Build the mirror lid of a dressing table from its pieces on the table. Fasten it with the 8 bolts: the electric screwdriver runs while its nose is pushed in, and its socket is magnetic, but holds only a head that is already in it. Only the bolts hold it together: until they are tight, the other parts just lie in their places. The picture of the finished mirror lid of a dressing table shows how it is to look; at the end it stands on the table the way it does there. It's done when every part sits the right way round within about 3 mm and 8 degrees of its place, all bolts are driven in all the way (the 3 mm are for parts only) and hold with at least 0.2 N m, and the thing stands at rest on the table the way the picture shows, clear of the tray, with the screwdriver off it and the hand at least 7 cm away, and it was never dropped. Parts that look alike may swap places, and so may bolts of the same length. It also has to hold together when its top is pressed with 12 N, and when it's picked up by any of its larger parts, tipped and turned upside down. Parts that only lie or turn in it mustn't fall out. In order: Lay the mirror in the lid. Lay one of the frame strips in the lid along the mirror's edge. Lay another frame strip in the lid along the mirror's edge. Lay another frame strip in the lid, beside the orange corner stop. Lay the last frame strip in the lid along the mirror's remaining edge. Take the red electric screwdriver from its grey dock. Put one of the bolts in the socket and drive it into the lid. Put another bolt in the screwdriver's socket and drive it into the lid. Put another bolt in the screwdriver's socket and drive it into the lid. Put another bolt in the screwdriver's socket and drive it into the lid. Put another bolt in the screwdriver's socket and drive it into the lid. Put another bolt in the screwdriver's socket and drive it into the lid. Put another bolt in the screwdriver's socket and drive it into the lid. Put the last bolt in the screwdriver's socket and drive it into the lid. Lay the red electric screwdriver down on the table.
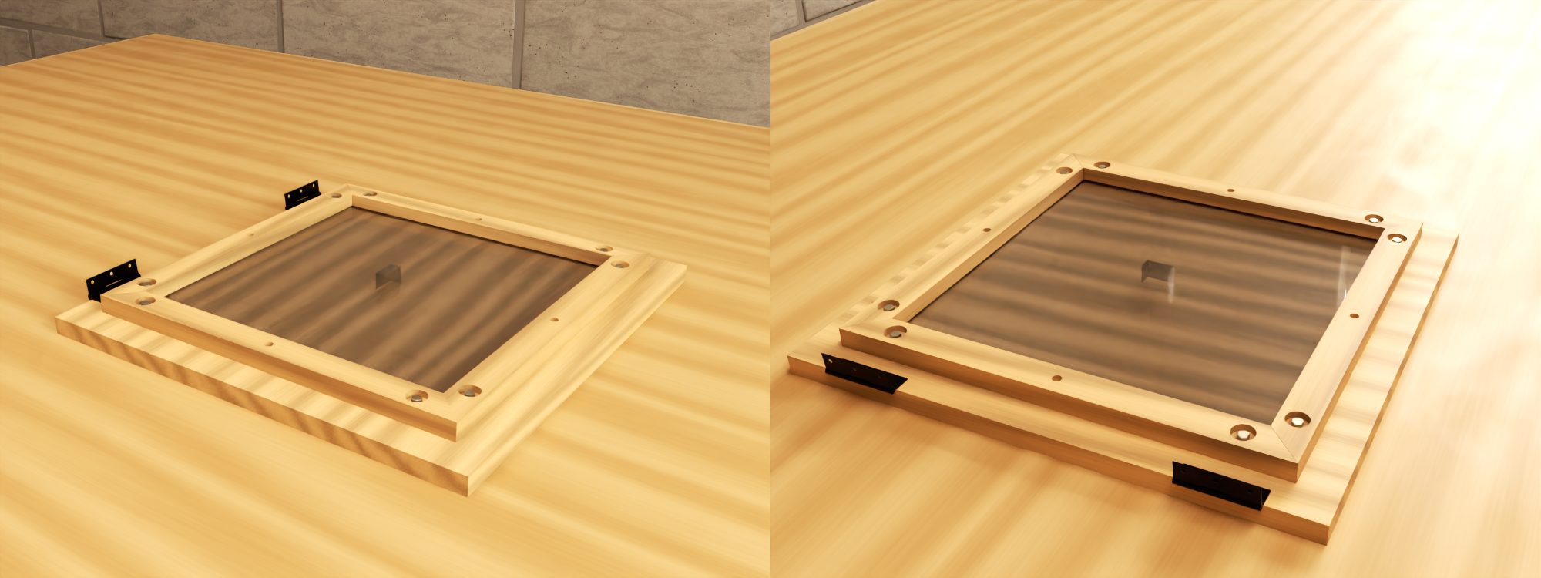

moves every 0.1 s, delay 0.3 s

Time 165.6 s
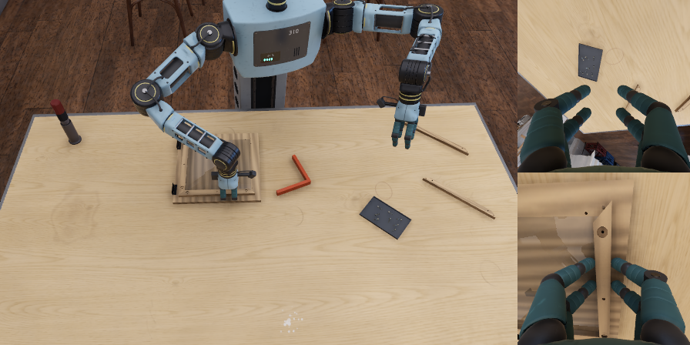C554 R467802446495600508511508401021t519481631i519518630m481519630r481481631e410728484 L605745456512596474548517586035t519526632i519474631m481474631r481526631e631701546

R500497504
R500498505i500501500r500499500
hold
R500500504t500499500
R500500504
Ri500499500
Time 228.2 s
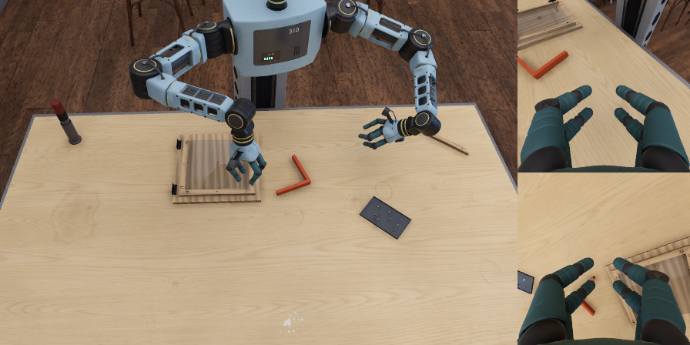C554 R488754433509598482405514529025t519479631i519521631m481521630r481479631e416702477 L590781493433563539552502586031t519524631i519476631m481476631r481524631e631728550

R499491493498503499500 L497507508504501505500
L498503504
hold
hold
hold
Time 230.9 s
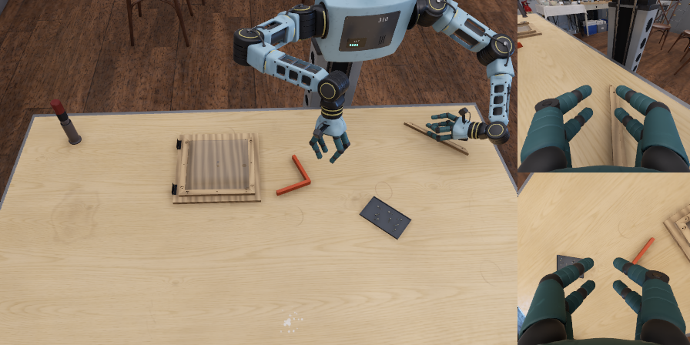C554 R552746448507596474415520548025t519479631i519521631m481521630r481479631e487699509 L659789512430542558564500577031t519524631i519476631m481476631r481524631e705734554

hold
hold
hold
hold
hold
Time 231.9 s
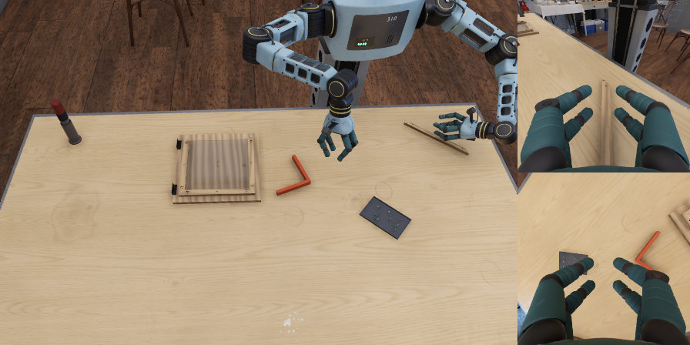C554 R556746449507596474415520549025t519479631i519521631m481521630r481479631e494699512 L665789513431542559564500576031t519524631i519476631m481476631r481524631e713734554

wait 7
L501504501
L504513502
L506520503
L506522503
L504519502
L502516501
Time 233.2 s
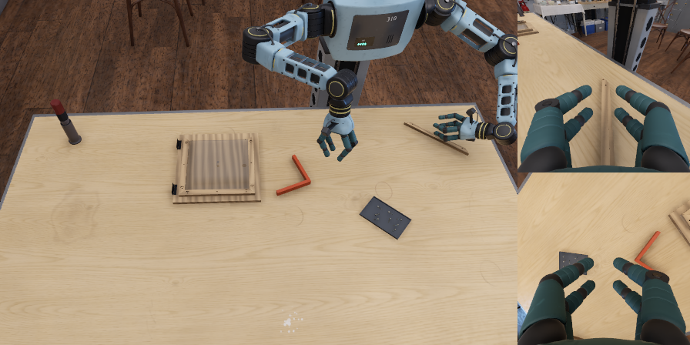C554 R556746449507596474415520549025t519479631i519521631m481521630r481479631e494699512 L665791513431542559564500576031t519524631i519476631m481476631r481524631e713735554

L500514501
L499513501
L499510501
hold
L500502501
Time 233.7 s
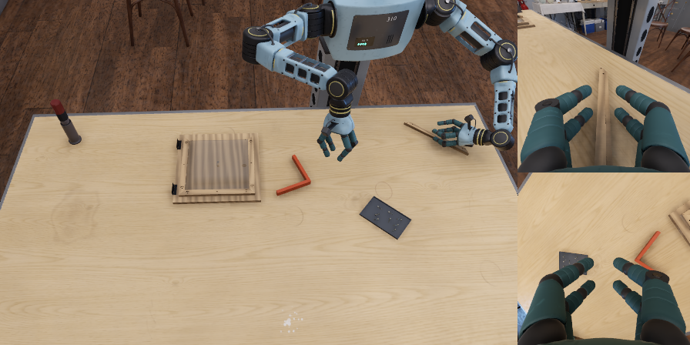C554 R556746449507596474415520549025t519479631i519521631m481521630r481479631e494699512 L667799513431542559564500576031t519524631i519476631m481476631r481524631e710739552

hold
hold
hold
hold
hold
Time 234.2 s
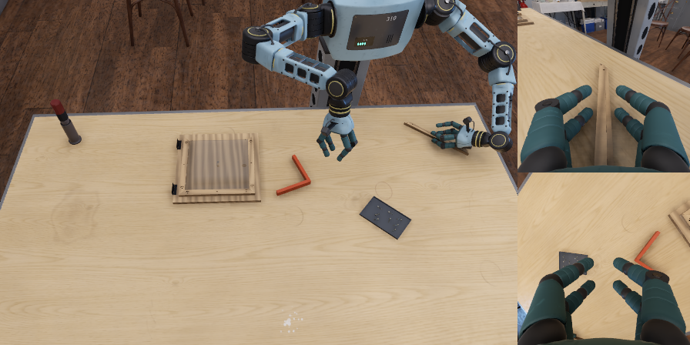C554 R556746450507596474415520549025t519479631i519521631m481521630r481479631e494699512 L667801513431542559564499576031t519524631i519476631m481476631r481524631e709740551

Lm500499501
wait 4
Lt500496500i500503500m500503500r500496500
Lt500495500i500504500m500505500r500495500
Lt500495500i500504500
Lt500495500i500504501m500506500r500494500
Lt500495500i500504500r500493499
Lt500495500i500505500m500507499
Lt500495500i500505500m500508499r500492499
Lt500495500i500505500
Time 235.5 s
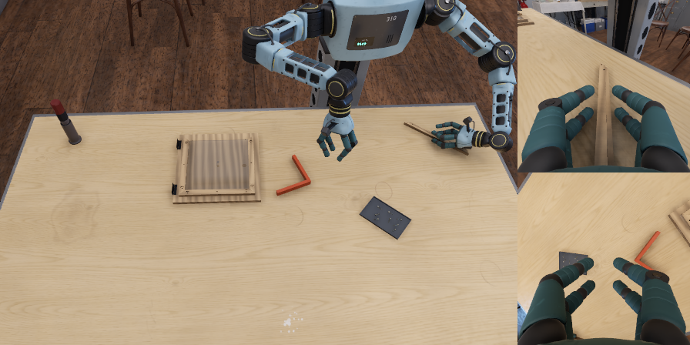C554 R556746450507596474415520549025t519479631i519521631m481521630r481479631e495699512 L667801513431542558564500577021t519518631i519480631m481477632r481524632e709740551

Lt500495500i500505500m500508499
Lt500495500i500505500m500508499r500492499
Lt500495500i500505500m500509499r500491499
Lt500496500i500505500
Lt500497500i500505500m500509499r500491499
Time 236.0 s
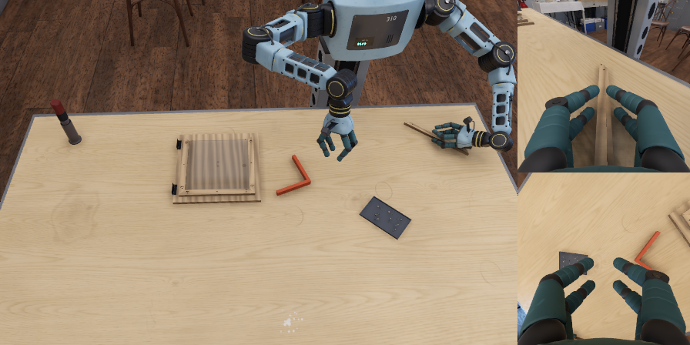C554 R556746450507596474415520549025t519479631i519521631m481521630r481479631e494699512 L667801513431542558564500576006t519510631i519487631m481479632r481523632e709740551

Li500505500m500510499r500490499
Lm500510498r500490498
Lm500511498r500490498
Lm500511498r500495498
Lt500496499i500505498m500509497r500493498
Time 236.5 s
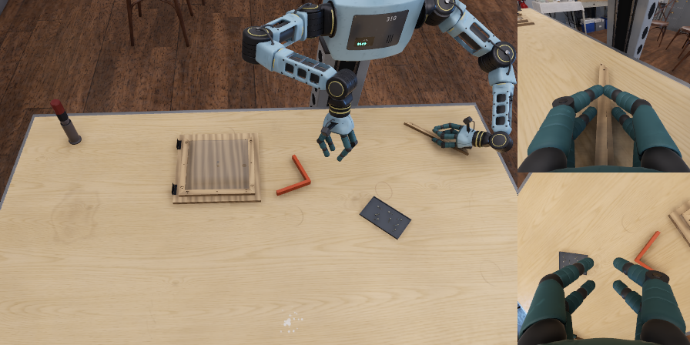C554 R556746450507596474415520549025t519479631i519521631m481521630r481479631e494699512 L667801513431542558564500576000t519506632i519492632m481482633r481519633e709740551

Lt500492496i500511495m500514494r500487495
Lt500488494i500518491m500521491r500481492
Lt500486492i500522488m500526488r500476489
Lm500525488
hold
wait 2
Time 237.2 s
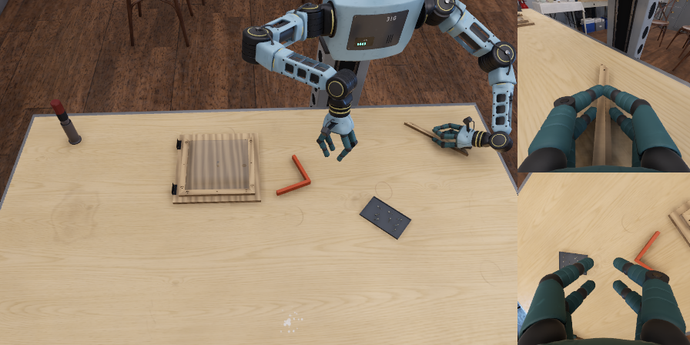C554 R556746450507596474415520549025t519479631i519521631m481521630r481479631e494699512 L667801513431542558564500577000t519504631i519494632m481484633r481515632e709740551

R502499502501500500500 L500497502
R503498502502500499500 L500490502
R504497503503501498500 L500477501
R505497504504501497500 L499464500499500500500
R505497505504501497500 L495458499494501500500e514479510
R506497505505501497500t500498500i500502500m500502500r500498500 L489458497488503500500
R507496505506501496500 L484466494483505500500
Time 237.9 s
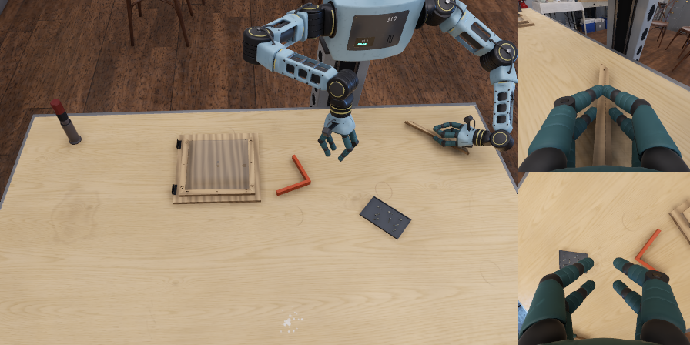C554 R557745450508597476415520550025t519479631i519521631m481521630r481479631e495699512 L667798513431543558564500576000t519504631i519494632m481485632r481515632e711739552

R508496506508501496500 L482476492480506500500
R509496506508501496500 L481484491479507500500
R509496506508502496500 L481488490479506501500
R509496506508502495500 L480489490478506500500
R509496506508502495500 L480489491478506500500
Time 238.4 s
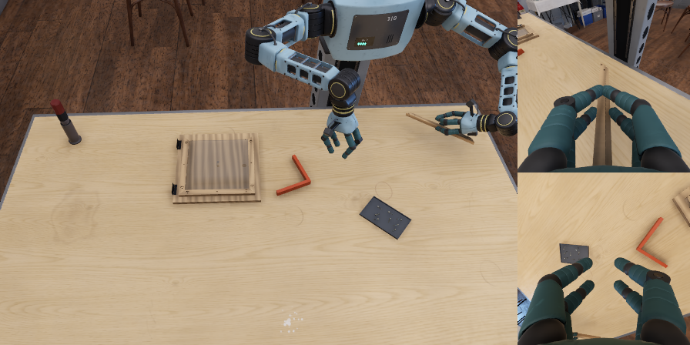C554 R560744452513598484417520553029t519477631i519522631m481523630r481478631e497699510 L662783511434554553568513572000t519504631i519494632m481485632r481515632e716730557

R509496506508502495500 L479488491478506500500
R509496506508501495500t500497500i500503500m500503500r500497500 L480489491478506500500
R509496506507501495500 L480489491478506500500
R508497506507501495500i500503500r500497500 L480489491478506500500e502493502
R508497506508502496500 L480489491478506500500
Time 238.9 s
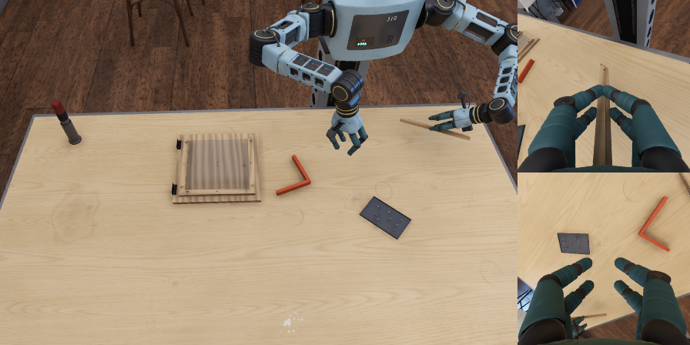C554 R565741454519598496420518557029t519477631i519522631m481523630r481478631e500699508 L653778507439569539575534557000t519504631i519494632m481485632r481515632e718728559

R509498506508502496500 L479489491478506500500
R509498506508502496500 L480489491478506500500
R509498506508502495500 L481489491478506500500
R509498507508502495500 L481490492478506500500
R509498507508501495500 L481490492478506500500
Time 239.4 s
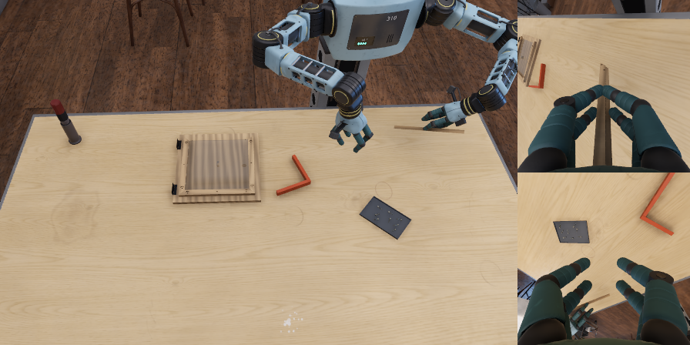C554 R569739457526596507423516561035t519474631i519526631m481526631r481474631e503699506 L644773503443580519580549535000t519504631i519494632m481485632r481515632e718725560

R509498506508501495500 L481490492478506500500
R509498506508501495500 L481490491478506501500
R509498506508502495500 L481490491477506501500
R509499506507502496500 L481490492477506500500
R509499506507502496500 L480490492478506500500
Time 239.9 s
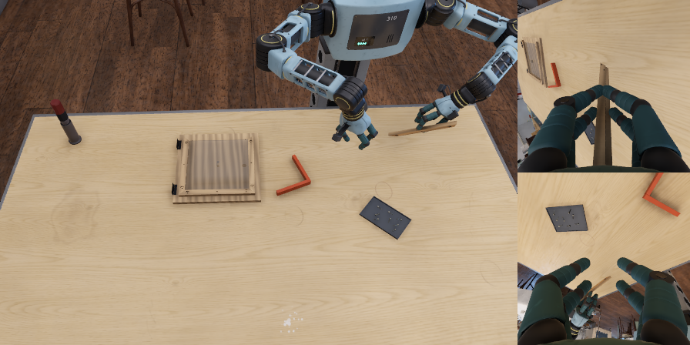C554 R573738459533593518425514565035t519474631i519526631m481526631r481474631e505700504 L636769500444583497583556510000t519504631i519494632m481485632r481515632e719725561

R509499506508502495500 L480490492478506500500e499499496
R509499505508502495500 L480490492478506500500
R509499505508501495500 L480490492478506500500
R509499506508501495500 L480491492478507500500
R509500506508501495500 L480492492478507500500
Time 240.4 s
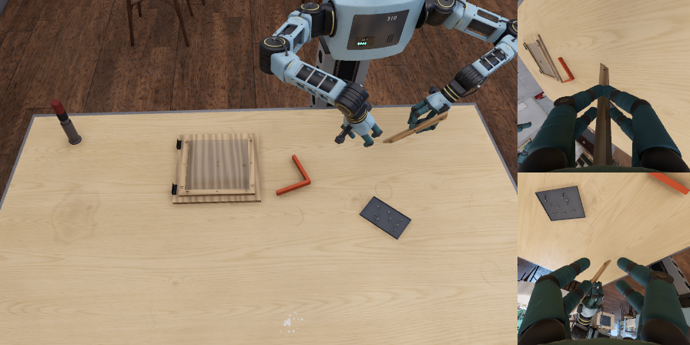C554 R577737461540587528428511568035t519474631i519526631m481526631r481474631e507702503 L628766496443578475582554483000t519504631i519494632m481485632r481515632e719725560

R508501506507502496500 L480492492477506500500
R508501506507502496500 L480491491477506500500
R508503506506502496500 L481491491478506500500
R509504507506501497500 L481491492478506500500
R509506507504501497500 L481491492478506500500
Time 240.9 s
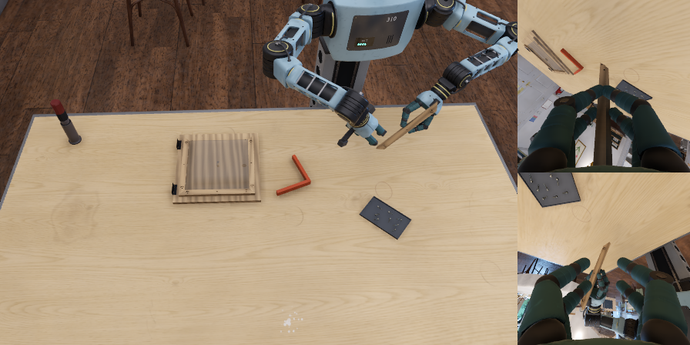C554 R582736463546580538430507571035t519474631i519526631m481526631r481474631e510704501 L619763492440567456580543458000t519504631i519494632m481485632r481515632e718727558

R509506508503500498500 L481491492477506500500
R507508508502500498500 L481491491478506500500
R506508507502500499500 L481492490478506500500
R506509507 L482492490478505500500
R506509506e501500499 L482492492479505500500
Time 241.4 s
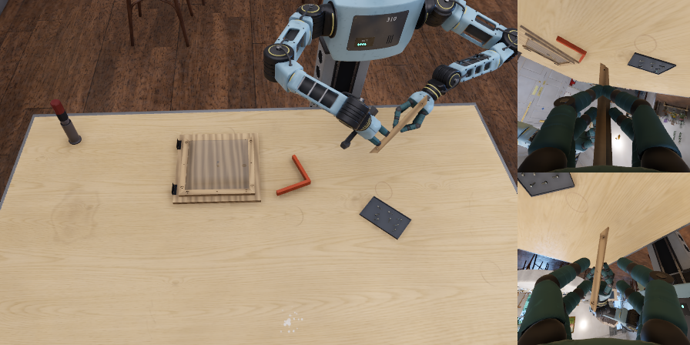C554 R585738465550575543431505573035t519474631i519526631m481526631r481474631e511707501 L611759487436550442575525438000t519504631i519494632m481485632r481515632e715731555

R507508506 L485493494482504500500
R506508506 L489494495486504500500
R506508506 L493497498491502500500
R504506505
R503504504
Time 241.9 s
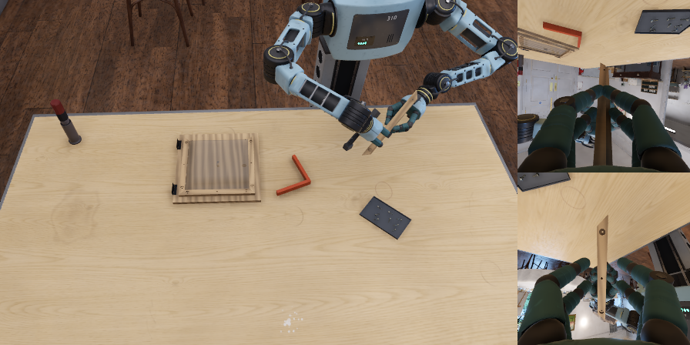C554 R588742467551574544431504573035t519474631i519526631m481526631r481474631e511707500 L603756483430531435569503428000t519504631i519494632m481485632r481515632e711738553

hold
hold
hold
hold
hold
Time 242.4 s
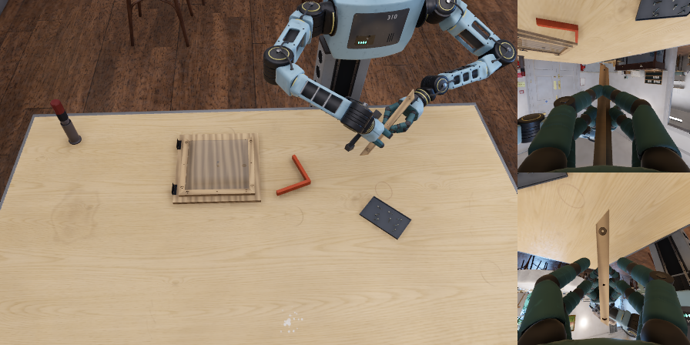C554 R590745469551574544431504573035t519474631i519526631m481526631r481474631e510708500 L601756482429526434568497426000t519504631i519494632m481485632r481515632e709740553

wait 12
R504504504
R508510507
R509513509500499500500
R508513508
R507512508
R507510507
R505506505499500500500
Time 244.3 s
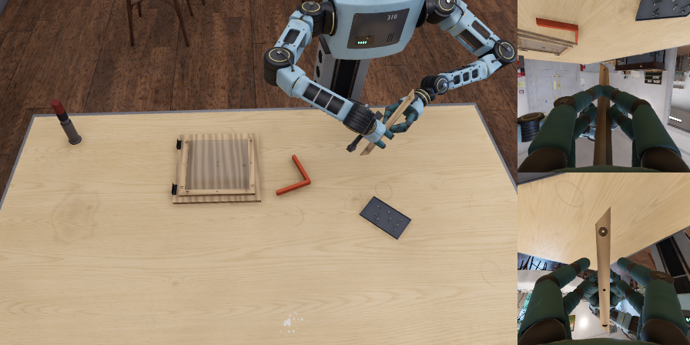C554 R593748471551574545431504572035t519474631i519526631m481526631r481474631e511710500 L601756482429526434568498426000t519504631i519494632m481485632r481515632e709740553

hold
hold
hold
hold
hold
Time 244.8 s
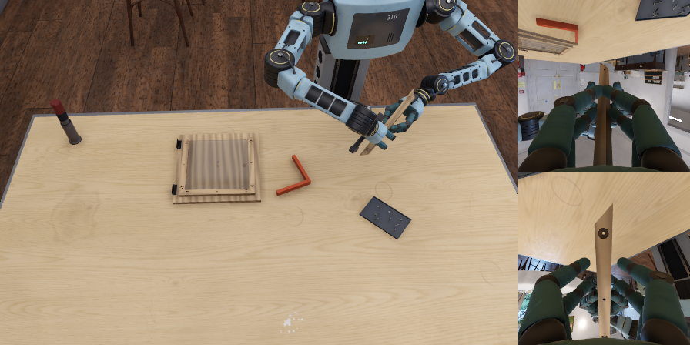C554 R595751473551574544431504572035t519474631i519526631m481526631r481474631e511711500 L601756482429526434568498426000t519504631i519494632m481485632r481515632e709740553

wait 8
Rt500504500i500495500m500496500r500505500
hold
Rt500504500i500495500r500505500
Rt500504500i500495500m500496500r500505500
Rt500504500i500495500r500505500
Rt500504500i500495500m500496500r500505500
Rt500504500i500495500r500505500
Rt500504501i500495500m500497501r500505500
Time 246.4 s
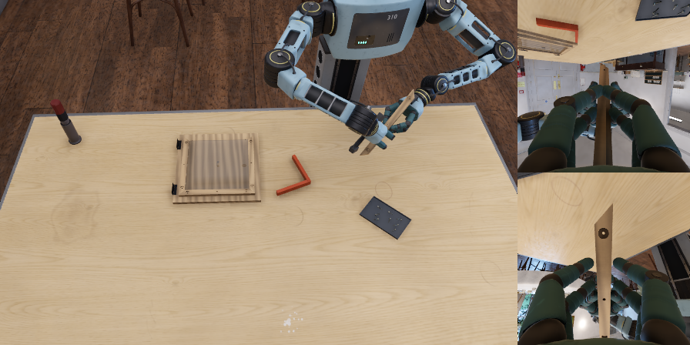C554 R595751473551574544431504572023t519480631i519520631m481521630r481480631e511711500 L601756482429526434568498426000t519504631i519494632m481485632r481515632e709740553

Rt500499501i500500499m500496501r500500499
R500500502i500500499r500499499
Rt500506498i500492497m500495498r500508497
Rt500513495i500482493m500485493r500519493
Rt500518492i500474488m500477488r500527488
Rt500518492i500473487m500475488r500527487
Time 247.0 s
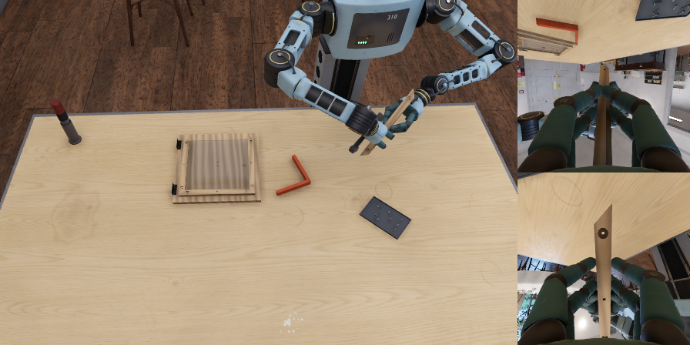C554 R595751473551574544431504572019t519482632i519517631m481517632r481483631e511711500 L601756482429526434568497426000t519504631i519494632m481485632r481515632e709740553

Rt500517493i500473487m500476488
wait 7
Rt500516493
Lt500489494i500519489m500522490r500480491
Lt500501498i500505495m500510495r500491496
Lt500516500i500488499m500496498r500505499
Lt500518500i500480500m500490499r500511499
Lt500517501m500489499r500512500
Lr500508500
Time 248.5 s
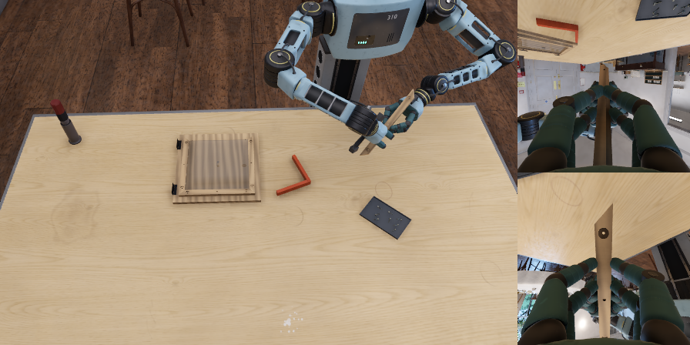C554 R595751473551574544431504572014t519485631i519515631m481516631r481485631e511711500 L601756482429526434568497426000t519506630i519494631m481484632r481516632e709740553

Lm500497500r500503500
hold
hold
hold
hold
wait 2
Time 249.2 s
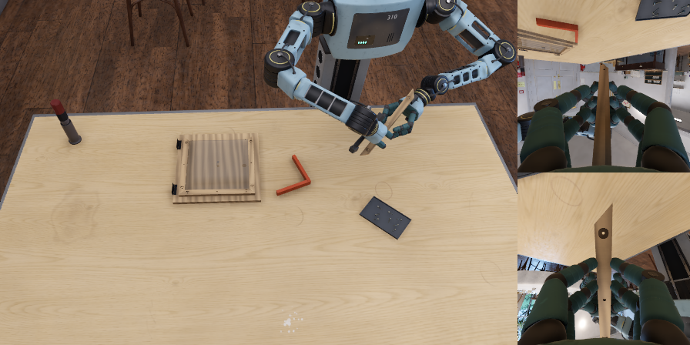C554 R595751473551574544431504572014t519485631i519515631m481516631r481485631e511711500 L601756482429526434568498426035t519526631i519474631m481474631r481527631e709740553

hold
hold
Ri500473486
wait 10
R499498500 L501501501
R495493497 L506508505
R491486494 L512515507
R488481492 L522519506
R485479490m500477489 L531518500
R480483489499501501500t500515494 L543513491
R474489489498501503500 L552508483501500500500
R466500490497502505500i500472486 L558503479502497500500
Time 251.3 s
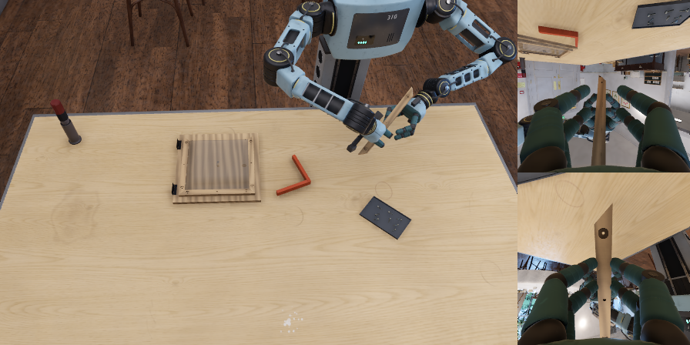C554 R592747470551574544431504572014t519485631i519515631m481516631r481485631e511710500 L606761483429526434568497426035t519526631i519474631m481474631r481527631e711740557

R459509492496503506500 L560500480505494501500
R454516493495504507500 L554496484508489502500
R452519493494504507500 L545493487511485502500
R452520492494503507500 L532492493514483502500
R454520491494503507500 L523492497515483503500
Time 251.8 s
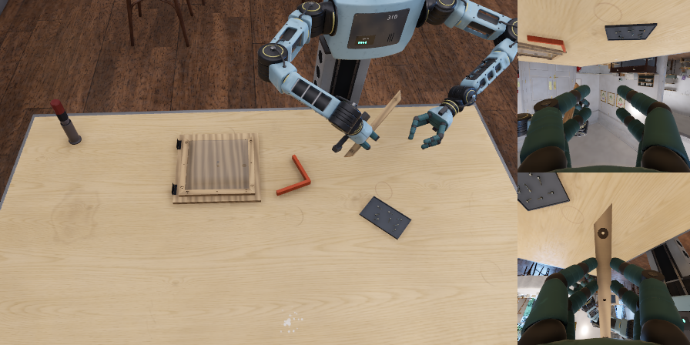C554 R578746465548578539433504574014t519485631i519515631m481516631r481485631e506708502 L630764476432527432571501429035t519526631i519474631m481474631r481527631e719725562

R454520491494504508500e485500512 L518492500514483503500
R455520491494504508500 L517492500514482503500e502500508
R454519492494504508500 L516492501514482502500
R453518492494504508500r500527486 L516491500514482503500
R453521492494504508500 L516493500514483503500
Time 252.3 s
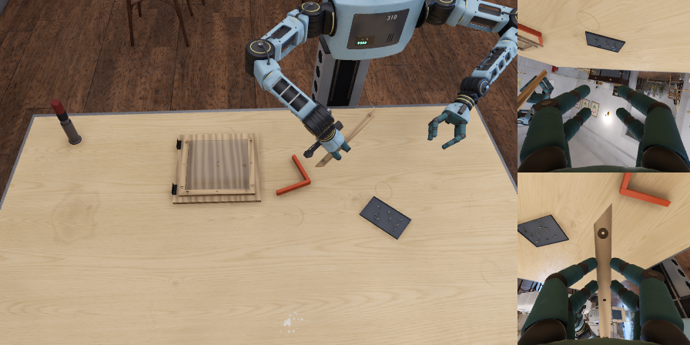C554 R558756461541586530437503578014t519485631i519515631m481516631r481485631e497709509 L643760473449540424585517451035t519526631i519474631m481474631r481527631e722718569

R455521492494504508500 L517492500514483503500
R456522492494504508500 L517491500514482502500
R456521492494504508500 L517491500514482503500
R455521493494504508500 L516491499514482503500
R455521493494504508500 L516492499514483503500
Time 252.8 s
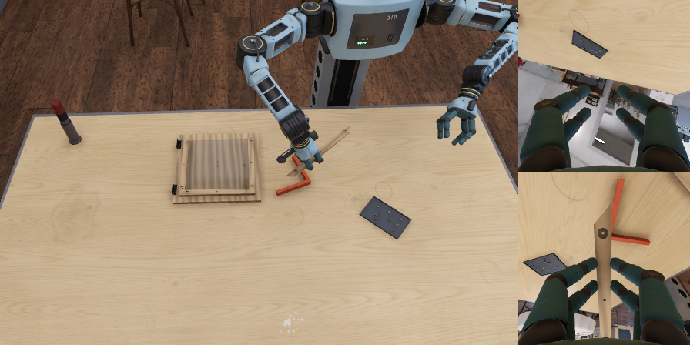C554 R538765457533593519442504581014t519485631i519515631m481516631r481486631e490709514 L650756471467555423594529480035t519526631i519474631m481474631r481527631e722717570

R454521492494504507500i500472485 L516492499514483502500
R455521491494504507500 L517492499514482502500
R455521490494504508500 L517491498514482503500
R456521491494504508500 L518491498514482503500
R455519490494504508500 L517492499514483503500
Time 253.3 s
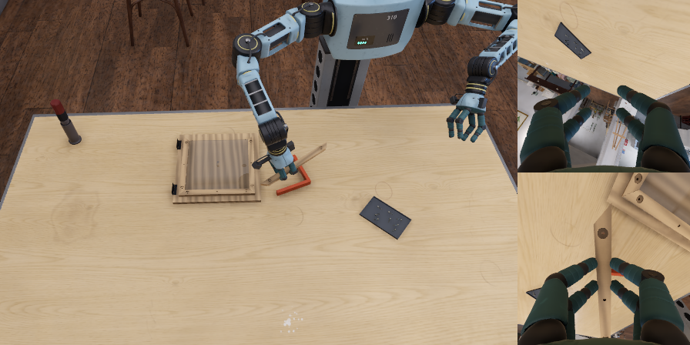C554 R518776452523597510446505584014t519485631i519515631m481516631r481486631e486712519 L657753470484570430593533512035t519526631i519474631m481474631r481527631e722714567

R455518490493504508500 L518492500514483502500
R457517491494504507500 L518492499514482502500
R462515492494504507500 L517492499514482503500
R470512494 L517492498514482503500
R479508496496502504500 L517492498514483503500
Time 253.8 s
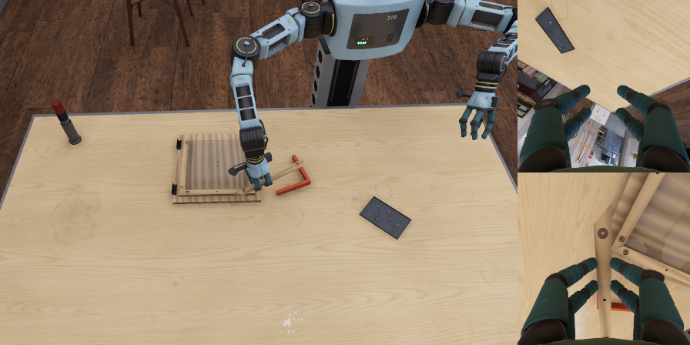C554 R498786447513599500451506587014t519485631i519515631m481516631r481486631e485714520 L665749468498583444584532544035t519526631i519474631m481474631r481527631e720712561

R489504499 L517492498514483502500
L516492499513484502500
L513493500510487502500
L509494501507491501500
R501499501 L505497501504495501500
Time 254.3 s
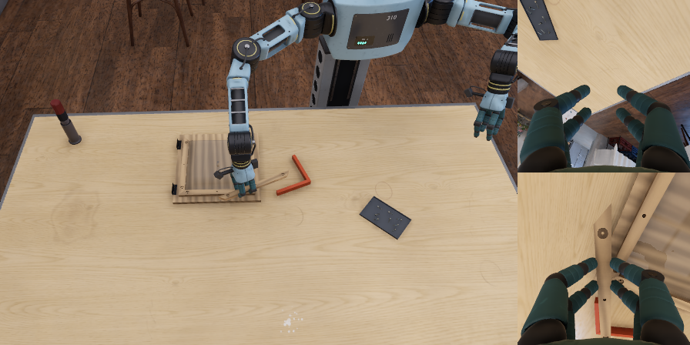C554 R487791445507600494454508588014t519485631i519515631m481516631r481486631e485716520 L673746466506593464568523570035t519526631i519474631m481474631r481527631e717709554

L503498501
hold
hold
hold
hold
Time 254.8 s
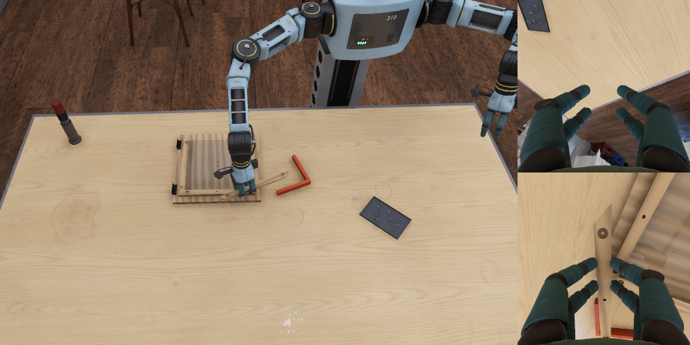C554 R487791445506600494454508588014t519485631i519515631m481516631r481486631e485716520 L676745466508596473559517579035t519526631i519474631m481474631r481527631e715707550

hold
B498501494
B494503481
B488505465
B482508450
B478510439
B477511432
B477511431
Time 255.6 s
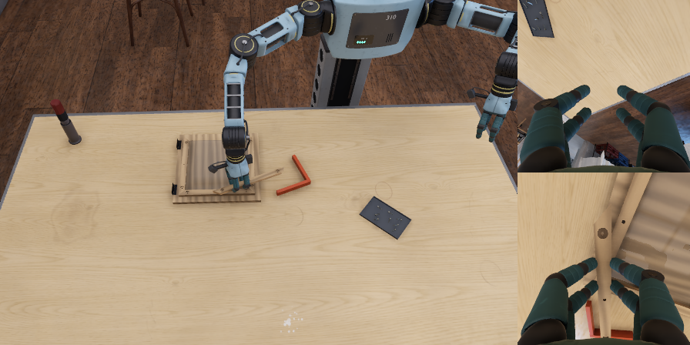C554 R480791453506600494458508591014t519485631i519515631m481516631r481486631e482716529 L671745464506596473563517576035t519526631i519474631m481474631r481527631e713707546

Rm500477490 B478511434
B480510441
B484508453
Rm500477489 B489505469
B495502486
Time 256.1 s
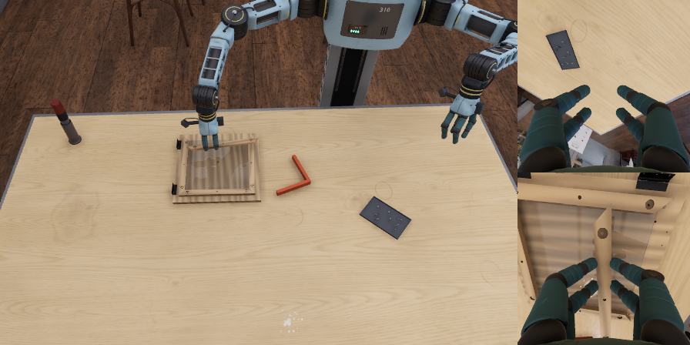C554 R455791496504600492481508598014t519485631i519515631m481516631r481486631e475716569 L642745462500596472579517558035t519526631i519474631m481474631r481527631e703707532

hold
hold
hold
hold
Ri500472484
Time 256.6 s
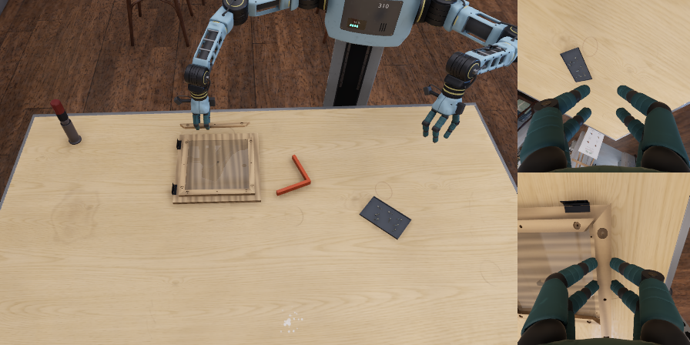C554 R448791516504600492491508599014t519485631i519515631m481516631r481486631e475716586 L631745463497596472585517550035t519526631i519474631m481474631r481527631e698707526

hold
hold
hold
hold
hold
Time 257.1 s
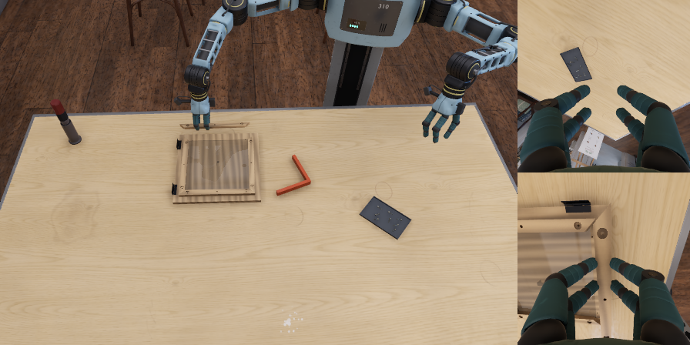C554 R448791516504600492491508599014t519485631i519515630m481516631r481486631e475716586 L631745463497596472585517550035t519526631i519474631m481474631r481527631e699707526

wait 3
R502503501
R503509501
R504514501
R504515501
R503512501
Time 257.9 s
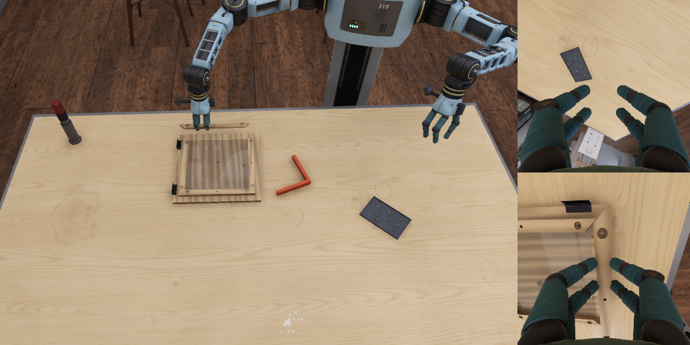C554 R448791516504600492491508599014t519485631i519515630m481516631r481486631e475716586 L631745463497596472585517550035t519526631i519474631m481474631r481527631e699707526

R502507502
hold
hold
hold
hold
